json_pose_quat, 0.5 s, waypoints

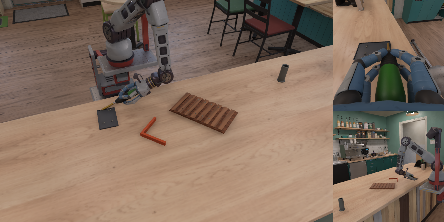R 666 -83 70, -15 -88 -46, -99 17 1, 7, tips 20 -10 145, 18 13 146, -18 13 145, -18 -12 145. Base. Camera 1757 -284 928, -70 28 -66, 38 93 0
{"arm": {"position": [0.666, -0.083, 0.070], "rotation": [0.401, 0.552, -0.650, 0.333], "gripper": 0.007, "thumb": [0.020, -0.010, 0.145], "index": [0.018, 0.013, 0.146], "middle": [-0.018, 0.013, 0.145], "ring": [-0.018, -0.012, 0.145]}, "base": [0.000, 0.000, 0.000]}

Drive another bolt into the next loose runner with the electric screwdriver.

{"arm": {"position": [0.667, -0.074, 0.070], "rotation": [0.401, 0.552, -0.651, 0.333], "gripper": 0.000, "thumb": [0.018, 0.001, 0.140], "index": [0.019, -0.009, 0.135], "middle": [-0.017, -0.007, 0.135], "ring": [-0.017, 0.009, 0.134]}}
